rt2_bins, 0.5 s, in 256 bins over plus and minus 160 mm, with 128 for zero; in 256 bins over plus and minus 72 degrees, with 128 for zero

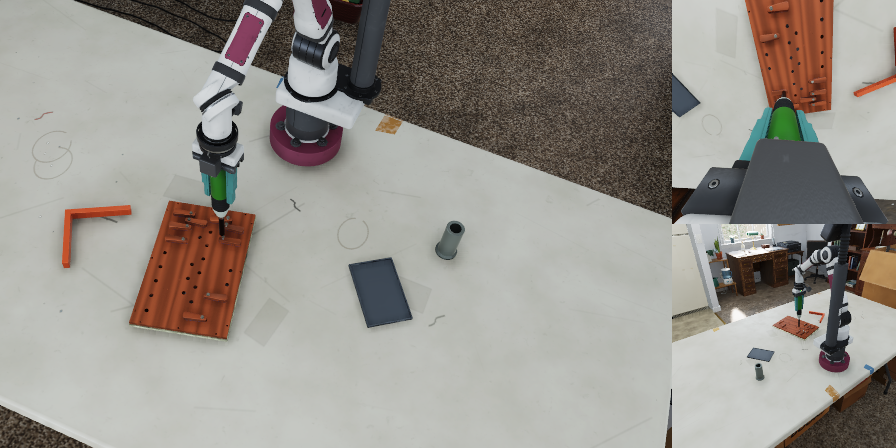R 361 -35 194, 0 0 -100, 1 -100 0, 34. Camera 1062 356 1255, -56 -13 -82, -37 92 11

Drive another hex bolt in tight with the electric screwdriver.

0 124 127 122 128 128 128 254
